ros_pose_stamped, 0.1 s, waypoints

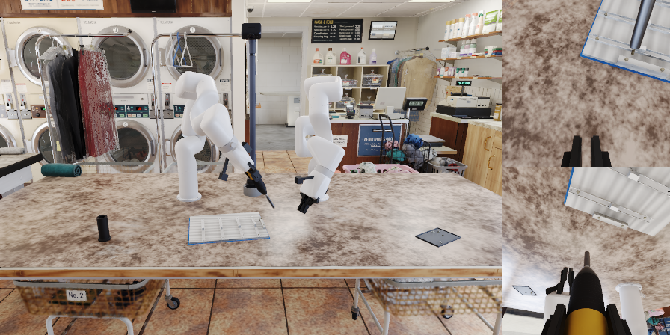R 474 -1 252, -26 56 -79, -87 -49 -5, 36. L 428 207 100, 23 -50 -84, -89 -46 3, 8. Camera 1715 -6 627, -96 0 -27, 0 100 0
right_pose: {position: {x: 0.4736, y: -0.0012, z: 0.2524}, orientation: {x: -0.819, y: 0.472, z: 0.267, w: 0.187}}
right_gripper: {position: 0.0359}
left_pose: {position: {x: 0.4277, y: 0.2068, z: 0.0999}, orientation: {x: 0.819, y: -0.497, z: 0.237, w: 0.160}}
left_gripper: {position: 0.0080}

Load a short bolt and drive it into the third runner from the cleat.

right_pose: {position: {x: 0.4619, y: -0.0076, z: 0.2525}, orientation: {x: -0.835, y: 0.458, z: 0.247, w: 0.176}}
right_gripper: {position: 0.0011}
left_pose: {position: {x: 0.4304, y: 0.2307, z: 0.1010}, orientation: {x: 0.831, y: -0.486, z: 0.222, w: 0.157}}
left_gripper: {position: 0.0090}
